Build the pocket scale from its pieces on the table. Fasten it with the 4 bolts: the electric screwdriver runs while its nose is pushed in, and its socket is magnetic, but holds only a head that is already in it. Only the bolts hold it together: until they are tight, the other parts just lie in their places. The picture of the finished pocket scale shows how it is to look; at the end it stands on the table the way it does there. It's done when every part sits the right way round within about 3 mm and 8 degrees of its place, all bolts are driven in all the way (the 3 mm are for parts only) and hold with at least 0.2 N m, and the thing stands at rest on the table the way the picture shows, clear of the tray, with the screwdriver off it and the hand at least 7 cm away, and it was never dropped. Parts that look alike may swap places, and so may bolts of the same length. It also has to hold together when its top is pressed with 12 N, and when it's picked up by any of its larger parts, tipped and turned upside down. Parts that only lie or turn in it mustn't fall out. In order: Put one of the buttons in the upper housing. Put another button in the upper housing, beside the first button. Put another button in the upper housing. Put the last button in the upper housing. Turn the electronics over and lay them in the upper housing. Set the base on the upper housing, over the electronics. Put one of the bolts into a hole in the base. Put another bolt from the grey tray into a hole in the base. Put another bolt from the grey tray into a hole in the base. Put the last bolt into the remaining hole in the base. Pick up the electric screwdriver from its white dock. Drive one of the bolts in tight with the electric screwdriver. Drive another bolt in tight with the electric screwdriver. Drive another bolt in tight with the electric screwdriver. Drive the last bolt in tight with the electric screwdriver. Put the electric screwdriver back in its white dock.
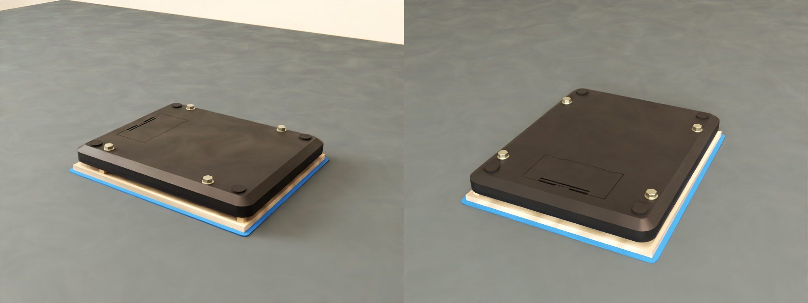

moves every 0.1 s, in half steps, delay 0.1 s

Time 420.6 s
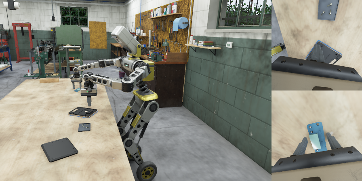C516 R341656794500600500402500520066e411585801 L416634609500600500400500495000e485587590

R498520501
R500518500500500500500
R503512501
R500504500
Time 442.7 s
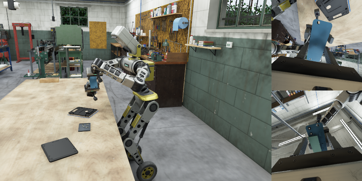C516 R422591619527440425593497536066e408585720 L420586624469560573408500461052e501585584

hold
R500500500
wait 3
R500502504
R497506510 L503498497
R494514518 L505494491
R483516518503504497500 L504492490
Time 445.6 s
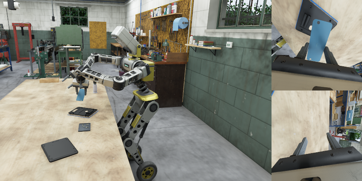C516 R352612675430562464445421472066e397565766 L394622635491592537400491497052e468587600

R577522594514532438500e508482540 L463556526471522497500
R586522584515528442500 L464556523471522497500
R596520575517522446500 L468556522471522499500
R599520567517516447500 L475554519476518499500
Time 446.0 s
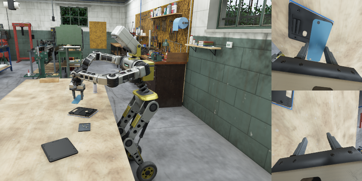C516 R369616695458589484412456485066e399561775 L386633641497598517401495515052e457585612

R595514563516514450500e509498527 L481544512484514498500
R583510555514514455500 L490538506491510499500
R563506539512510467500 L497534503494504500500
R541504522509506479500 L501530502496502500500
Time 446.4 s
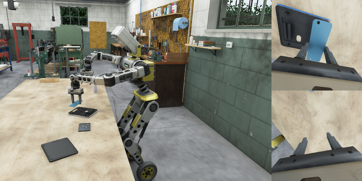C516 R387619707487599495401487491066e401561781 L382643643500600505404498526052e451587621

R519502509 L501526502
L501524502498502501500
L502522499
L502518499498502501500
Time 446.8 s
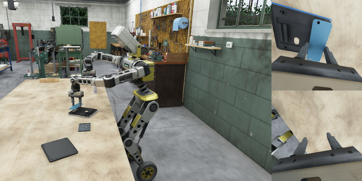C516 R394620711500600500400500494066e401562782 L382650644500600502404499528052e451590622

hold
hold
hold
hold
hold
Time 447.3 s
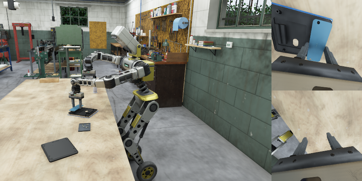C516 R394620711500600500400500494066e401562782 L382652644499600501404499529052e451591622

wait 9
L500502500
L501508497
L500514496
L500516496497500499500
L501514497
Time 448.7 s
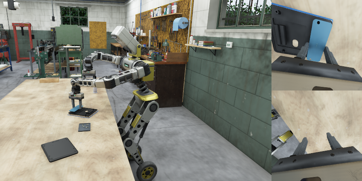C516 R394620711500600500400500494066e401562782 L382653643499600501404499529052e451592622

L500512500
L499510498
hold
hold
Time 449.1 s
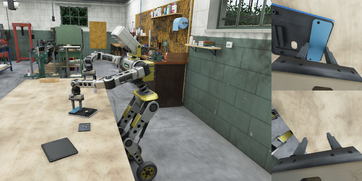C516 R394620711500600500400500494066e401562782 L382656643500600500404500529052e451593624

hold
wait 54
L500504500500500500514
L500502500500500500508
hold
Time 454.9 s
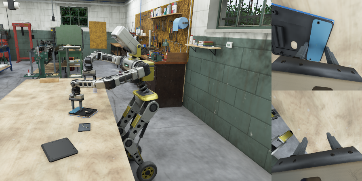C516 R394620711500600500400500494066e401562782 L382656643500600500404500529066e451593623

L500498500
L500496500
L500484500
L500464500
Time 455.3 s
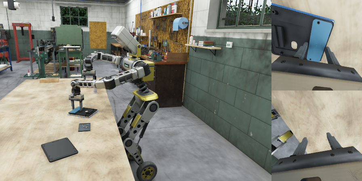C516 R394620711500600500400500494066e401562782 L382656643500600500404500529060e451593623

L500444500
L499432498
L499436498
L500452500e497472493
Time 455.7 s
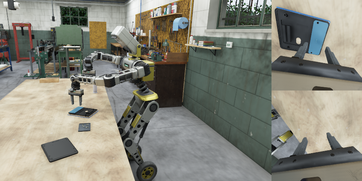C516 R394620711500600500400500494066e401562782 L382643643499600500404499529060e451589621

L500472500
hold
hold
hold
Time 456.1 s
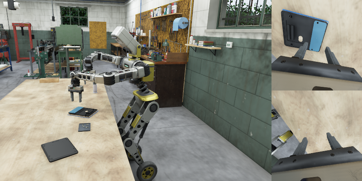C516 R394620711500600500400500494066e401562782 L382638643500600500404500529060e451585620

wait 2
L501500497 B500500502
R500500494500498500500 L504500494500498500500 B500500508
R500500485500496500500 L509500485500496500500 B500500516
R502500478500494500500 L514500475500494500500 B500500525
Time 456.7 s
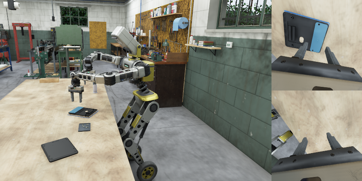C516 R394620710500600500400500493066e401562781 L383638641500600500404500528060e452585619

R503500475500494500500 L518500471500494500500 B500500532
R502500473500494500500e494492474 L520500470500492500500 B500500539
R502500473500494500500 L519500473500492500500 B500500546
R505502474500492500500 L520502475500494500500 B500500552
